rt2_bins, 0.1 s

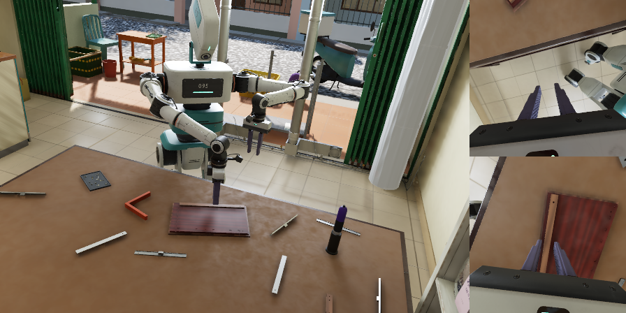R 575 -42 815, 0 -1 -100, 96 -28 1, 32. L 350 215 910, 0 0 -100, -70 -71 0, 36. Base. Camera 1796 -477 1703, -82 34 -46, 34 94 9

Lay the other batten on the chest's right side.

0 128 129 132 128 128 128 192 128 128 128 128 128 128 184 128 128 128
